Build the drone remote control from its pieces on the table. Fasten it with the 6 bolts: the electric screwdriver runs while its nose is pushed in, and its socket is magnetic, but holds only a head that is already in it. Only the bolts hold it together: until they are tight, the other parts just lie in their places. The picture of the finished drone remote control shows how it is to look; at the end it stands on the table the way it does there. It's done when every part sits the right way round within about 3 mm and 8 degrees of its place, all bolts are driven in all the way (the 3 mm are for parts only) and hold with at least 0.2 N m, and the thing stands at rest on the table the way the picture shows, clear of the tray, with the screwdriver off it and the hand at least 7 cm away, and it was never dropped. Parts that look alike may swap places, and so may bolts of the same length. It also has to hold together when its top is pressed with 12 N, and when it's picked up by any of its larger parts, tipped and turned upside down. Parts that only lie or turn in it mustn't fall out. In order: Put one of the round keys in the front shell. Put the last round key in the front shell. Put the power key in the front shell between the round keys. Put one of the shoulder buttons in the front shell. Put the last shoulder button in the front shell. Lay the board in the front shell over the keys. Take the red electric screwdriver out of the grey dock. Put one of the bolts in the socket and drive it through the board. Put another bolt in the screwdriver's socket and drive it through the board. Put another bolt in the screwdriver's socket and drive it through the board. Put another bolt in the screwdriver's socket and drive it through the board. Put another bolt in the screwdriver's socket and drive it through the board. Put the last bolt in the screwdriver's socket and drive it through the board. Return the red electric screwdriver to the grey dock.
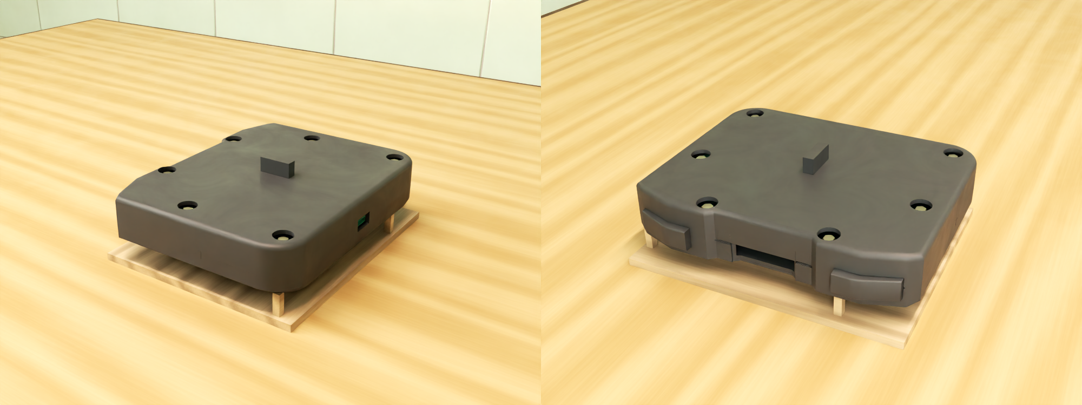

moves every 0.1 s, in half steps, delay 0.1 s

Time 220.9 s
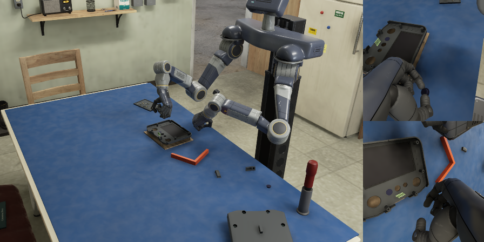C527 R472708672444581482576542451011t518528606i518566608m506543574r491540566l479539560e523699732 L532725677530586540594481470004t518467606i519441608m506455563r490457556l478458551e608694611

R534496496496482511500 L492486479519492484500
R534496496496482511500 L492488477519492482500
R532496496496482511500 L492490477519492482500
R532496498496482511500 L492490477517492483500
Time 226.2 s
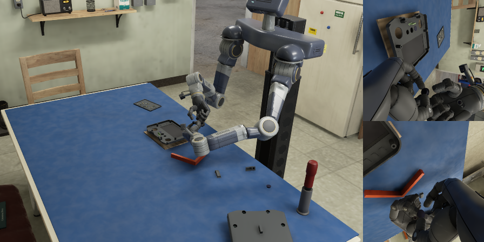C527 R517705651467525409568574496011t518528606i518566608m506543574r491540566l479539560e550716747 L518706653532475591566437459004t518467606i518441608m506455563r490457556l478458551e594693615

R499500494
R499500496
R500500498
hold
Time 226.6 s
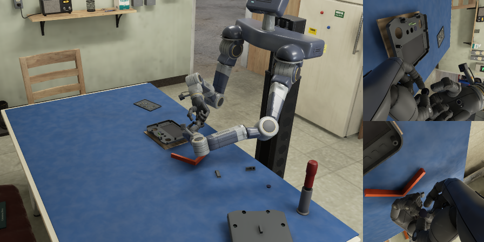C527 R517706649467525409568574496011t518528606i518566608m506543574r491540566l479539560e549716747 L518706653532475591566437459004t518467606i518441608m506455563r490457556l478458551e594693615

hold
Rt500505500i500495500 Lt500496498
hold
hold
Ri501495500
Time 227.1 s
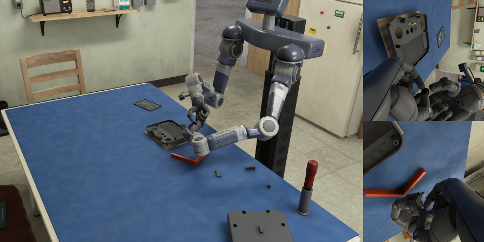C527 R517706649467525409568574496006t518531606i518563608m506543574r491540566l479539560e549716747 L518706653532475591566437459004t517467606i519441608m506455563r490457556l478458551e594693615

Rt500501500i501495500
Rt500498500i500499500
Rt500500499i500498498m500500499r500500499l500500499
Rm500500497r500500497l500500497
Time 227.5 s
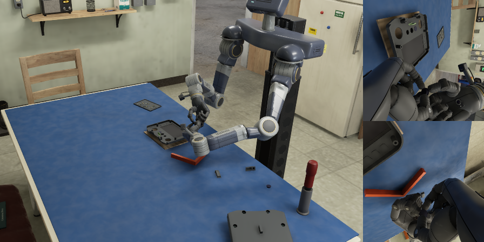C527 R517706649468525409568574496004t518532606i518560608m506543574r491540566l479539560e549716747 L518706653532475591566437459004t517467606i519441608m506455563r490457556l478458551e594692615

Rt500502499i501497498l501500497
Rm500500497r500500497
Rm500500497r500500497l500501498
Ri500497500m500500497
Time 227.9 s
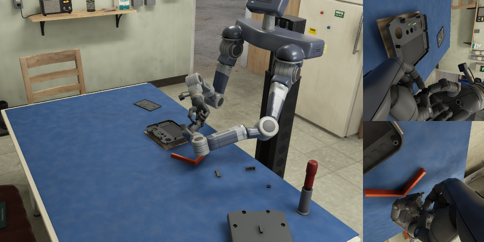C527 R517706649467525409568574496003t518533606i519559607m507543571r491540563l479539557e549716747 L518706653532475591566437459004t517467606i519441608m506455563r490457556l478458551e594692615

Rr499501498l500501498
hold
Rm500501499
hold
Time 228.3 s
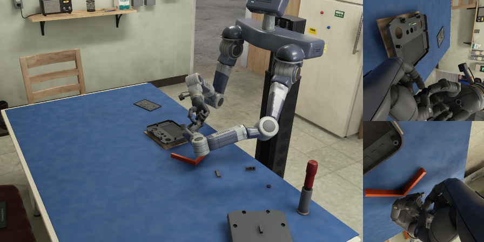C527 R517706649467525409568574496003t518533606i518559608m507544567r490541560l479541554e549716747 L518706653532475591566437459004t518467606i519441608m506455563r490457556l478458551e594692615

hold
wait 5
Rt500501500
hold
hold
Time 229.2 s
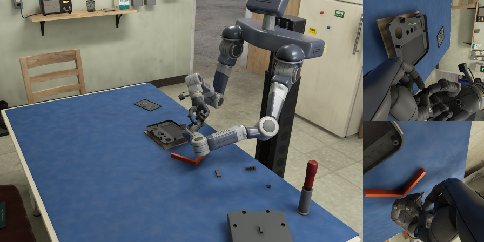C527 R517706649467525409568574496003t518534606i518558608m507544567r490541560l479541554e549716747 L518706653532475591566437459004t518467606i519441608m506455563r490457556l478458551e594692615

hold
hold
Ri500498499
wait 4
R502498502i500499500
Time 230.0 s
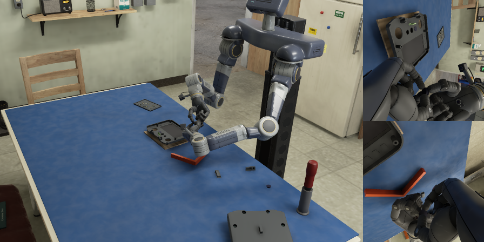C527 R517706649467525409568574496002t518534606i518558608m507544567r490541560l479541554e549716747 L518706653532475591566437459004t518467606i519441608m506455563r490457556l478458551e594692615

R502500502t500499500i500501500
R502500502t500498500i500502500
Rt500496501i500503500
Rt500495500i499504500
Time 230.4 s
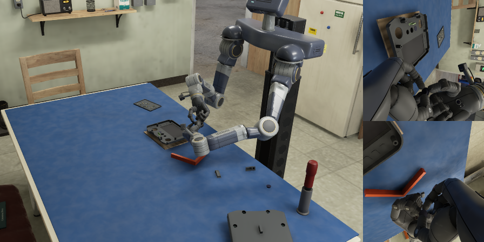C527 R517706649467525409568574496005t518532606i518560608m507544567r490541560l479541554e549716747 L518706653532475591566437459004t518467606i519441608m506455563r490457556l478458551e594693615

Ri499505500m500500503r500500502l500500502
Ri499504500m500499505r500499503
Rm500499505
Rm500500504r500499503l500500502
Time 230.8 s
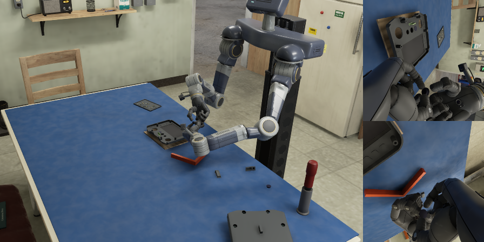C527 R517706649467525409568574496011t518528606i517565608m507544571r490540562l478541556e549716747 L518706653532475591566437459004t517467606i519441608m506455563r490457556l478458551e594693615

Rr500500502
Rr500500502 Lt501496498
Rl500499501
Rr500500501
hold
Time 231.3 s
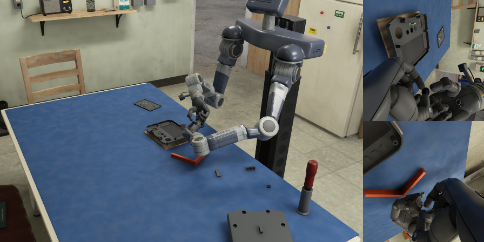C527 R517706649467525409568574496012t518528606i517566608m507544574r490540565l478540558e549716747 L518706653532475591566437459004t518467606i519441608m506455563r490457556l478458551e594693615

Rl501499501
hold
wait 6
R503498504506496497500
R501496504513492493500
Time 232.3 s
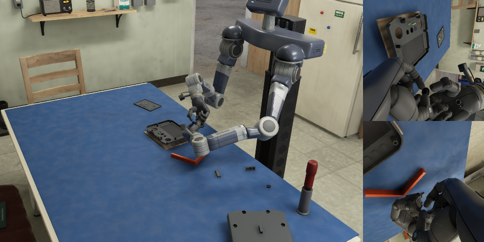C527 R517706649468525409568573497012t518528606i517566608m507544574r490540566l479539559e549716747 L518706653532475591566437459004t518467606i519441608m506455563r490457556l478458551e594693615

R500496502517488491500
R500496502516486489500
R500494502513488492500
hold
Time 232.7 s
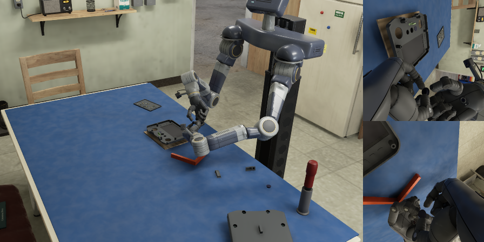C527 R517706650478538410573568511012t518528606i517566608m507544574r490540566l479539559e542713742 L518706653532475591566437459004t518467606i519441608m506455563r490457556l478458551e594693615

R502498502502498500500
hold
Rt500505501i501495500
hold
Rt500504500i501495500
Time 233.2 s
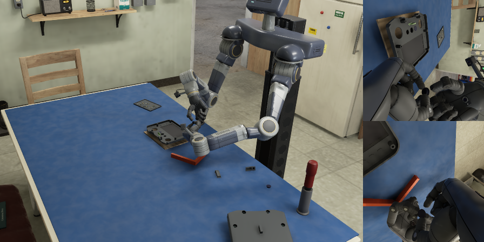C527 R517706650480540410573567513010t518529606i517565608m507544574r490540566l479539559e540712741 L518706653532475591566437459004t518467606i519441608m506455563r490457556l478458551e595693615

Rt500502500i501495500
Rt499498500i500495500
Rt500496500i500495500
Rt500500499i500499499
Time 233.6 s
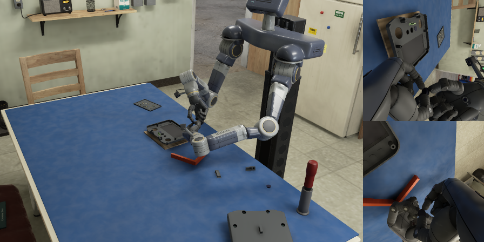C527 R517706650480540410573567513004t518532607i519559608m507544574r490540566l479539559e540712741 L518706653532475591566437459004t518467606i519441608m506455563r490457556l478458551e595693615

Rt500502498i500499498m500500497r500501498l500500498 Lt500496497
Rt500504499i500498498r500500497
Rm500500497r500500497l501500497
Rm500500497r500500497
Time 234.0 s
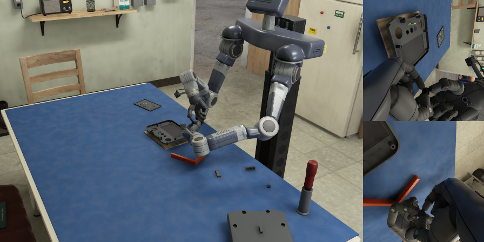C527 R517706650480539410573567513004t518532606i518558608m507544571r490540564l479539558e540712741 L518706653532475591566437459004t518467606i519441608m506455563r490457556l478458551e594693615

Rm500500497l500501498
R502500502r500501498 L500498502
Rl500501499
Rm500500499r500501499l500501499
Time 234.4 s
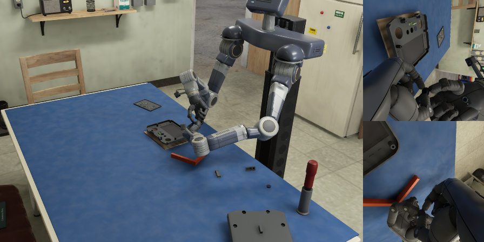C527 R517706650480539410573567513004t518532607i518558608m507544568r490540561l479540555e540712741 L518706653532475591566437459003t518467606i519441608m506455563r490457556l478458551e594692615

Rr500501499
Rt500502498 Lt500496498
hold
hold
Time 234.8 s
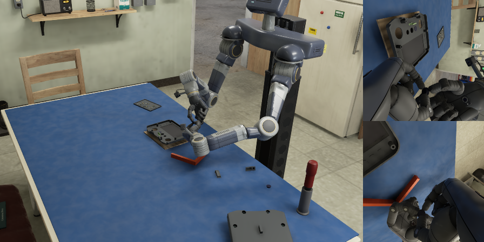C527 R517706650480539410573567513004t518532607i518558608m507544567r490541560l478541554e540712741 L518706653532475591566437459003t518467606i518441608m506455563r490457556l478458551e594692615

hold
hold
hold
hold
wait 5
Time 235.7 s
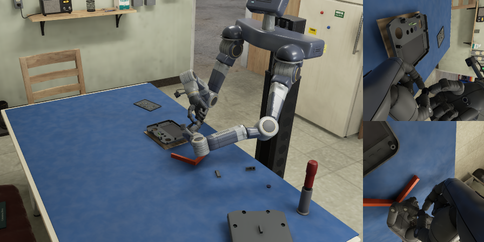C527 R517706650480540410573567513004t518532607i518558608m507544567r490541560l478541554e540712741 L518706653532475591566437459003t518467606i518441608m506455563r490457556l478458551e594692615

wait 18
Ri501497499
hold
hold
hold
hold
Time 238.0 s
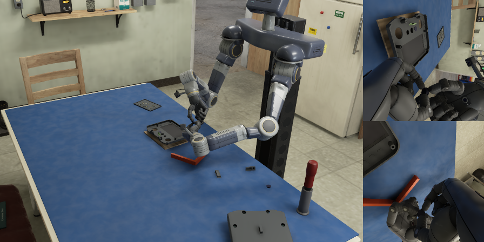C527 R517706650480540410573567513003t518532607i519558608m507544567r490541560l478541554e540712741 L518706653532475591566437459003t517467606i518441608m506455563r490457556l478458551e594692615

Lt501497498
Lt500499499i500502499
Lt500501500i500499500
Ri500498499 Lt500502500i500498500
Lt500504501i500497500
Lt500505501i500496500
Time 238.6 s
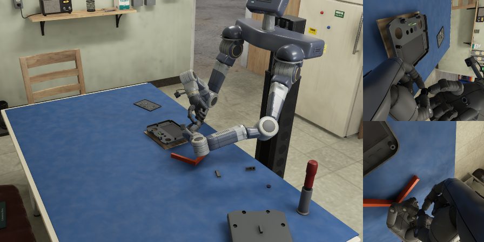C527 R518706650480540410573567514003t518533606i519559608m507544567r490541560l478541554e540712741 L518706653532475591566437459005t517468606i518440608m506455563r490457556l478458551e594692615

Ri500497499 Lt500506501i499493500m500501504r500502504l501502502
Lt500504500m500502507r500501503l501503503
Lm500502507r500502507l500502506
Lm500500506l500501504
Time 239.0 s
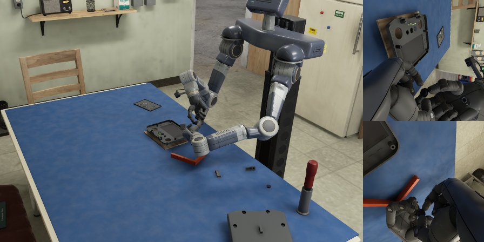C527 R518706650480540410573567513003t518533606i518559609m507544567r490541560l478541554e540712741 L518706653532475591566437459014t517474607i517433608m506457568r490458559l479461553e594692615

Ri501496498 Lm500499504r500500504
R502496510500502498500 L503500493498500502500m500499503r500500502l500500502
R504496520502504498500 L505502481497502505500r500500502
R502498524503506493500t499501499 L512504467491504508500m500500501
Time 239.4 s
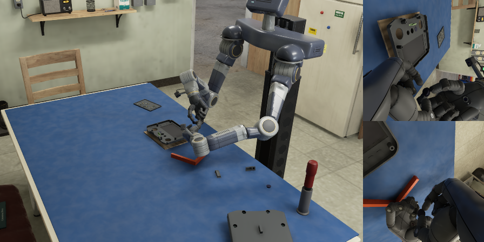C527 R518706651480540411574567513003t518533606i518559609m507544567r490541560l478541554e540712741 L518706652533476591566437460015t517474607i517432608m506457573r490459564l478461558e594692615

R498500521502510489500 L521506461486506513500t500498500i500501500m500500501r500501502l501500502
R491502518504514487500 L532506455483508517500t500497499i500503499m499500500r500501500l501500501
R485504517505518485500 L540508452481510520500t500499500i500501500m500500501r500500501
R481504516507520482500t500501499 L542510451478510522500
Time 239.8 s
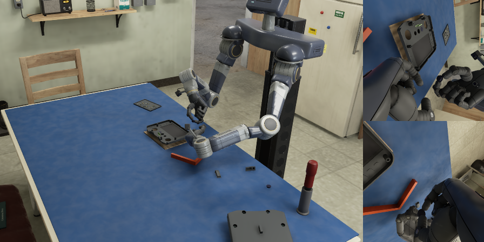C527 R516706655475544414580560508003t517533606i518559609m507544567r490541560l478541554e542713743 L524709642539489591571440463012t517472606i517434608m506457574r490460566l479461559e595689612

R480506514507518482500 L543510455478510522500e524484477
R480506512507518482500 L543510459478510522500
R482504512507520482500 L545508459478510522500
R482504512507520484500 L546506461478510522500
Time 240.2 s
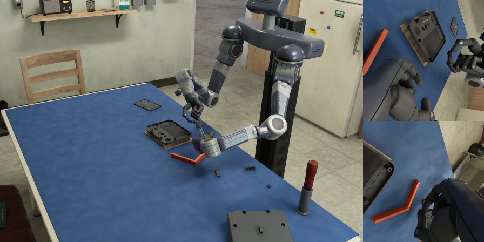C527 R511708658470552420588548498003t517533606i518559609m507544567r490541560l478541554e541713743 L533712632546512588578447467013t517473607i517433608m506457575r490460566l479461559e600687607

R481506510507518484500 L544506463478510522500
R479508508507518484500 L544508463478510522500
R479508508509518484500 L544508463478510522500e538490485
R481508508509520484500 L544508463478510522500
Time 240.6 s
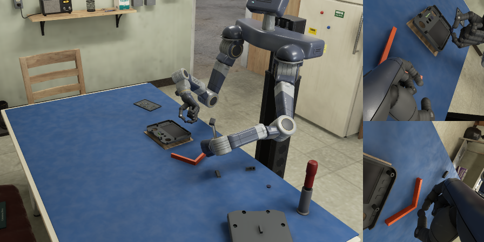C527 R507710660466560428592538488003t517533606i518559609m507544567r490541560l478541554e540712742 L543715623548534581584456469013t517473607i517433608m506457575r490460566l479461559e609686604

R481506508507520482500 L546508461478510522500
R481506508507520482500 L546508463478510522500
R479508508509518484500 L546508465478510522500
R479510506510518486500 L547508467477510521500
